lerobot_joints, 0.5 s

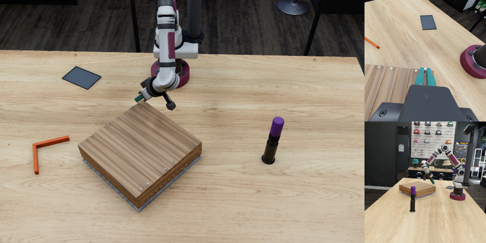R joints -4 33 111 -53 83 130, 275 -92 132, -42 -50 -76, -77 64 0, 6. Camera 1241 123 1080, -67 -4 -74, -5 100 -1
{"j1.pos": -4.3, "j2.pos": 33.2, "j3.pos": 110.7, "j4.pos": -53.5, "j5.pos": 83.1, "j6.pos": 129.7, "grip.pos": 8}

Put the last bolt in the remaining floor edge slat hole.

{"j1.pos": -4.4, "j2.pos": 34.5, "j3.pos": 110.7, "j4.pos": -53.1, "j5.pos": 81.4, "j6.pos": 131.2, "grip.pos": 0}
